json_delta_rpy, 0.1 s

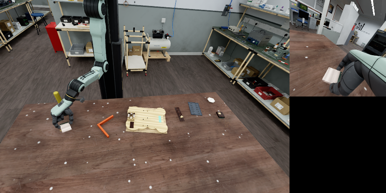R 605 -133 846, 29 3 -96, 66 -74 17, 31, tips 20 19 149, 19 86 150, 8 53 82, -14 50 74. Base. Camera 1088 327 1592, -73 5 -68, -2 100 9

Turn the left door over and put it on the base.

{"arm": {"position": {"x": 0.5, "y": 0.9, "z": 3.2}, "rotation": {"roll": -2.9, "pitch": 1.2, "yaw": 2.4}, "grip": 0.15}}
